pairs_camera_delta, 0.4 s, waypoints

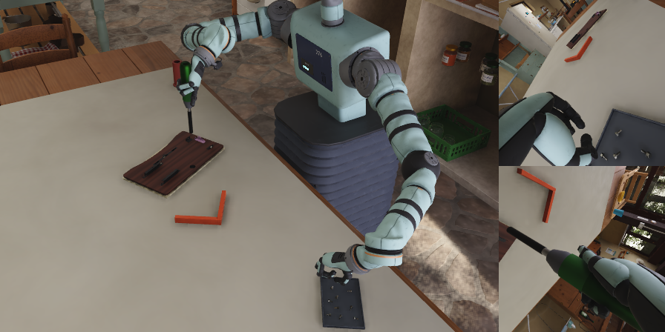R -216 -213 1466, -87 43 25, 16 72 -67, 0, tips 56 80 66, 17 31 73, 4 22 58. L 193 272 1224, -3 79 62, 88 32 -36, 4, tips 14 -27 90, 15 -51 92, 6 -36 62. Base. Camera 1003, 0 -80 -59

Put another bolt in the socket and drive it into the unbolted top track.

R: position x=+1 y=-1 z=+0 rotation rx=+0.0 ry=+0.2 rz=-0.2 thumb thumb_x=-2 thumb_y=+0 thumb_z=+2 index index_x=+0 index_y=-2 index_z=-7 middle middle_x=+0 middle_y=+3 middle_z=-7 | L: position x=+13 y=+23 z=+0 rotation rx=-1.2 ry=+2.3 rz=+0.2 thumb thumb_x=+0 thumb_y=+0 thumb_z=+1 index index_x=+0 index_y=+0 index_z=+0 middle middle_x=+0 middle_y=+0 middle_z=+0 | base forward=+0 left=+0 turn_left=+0.0
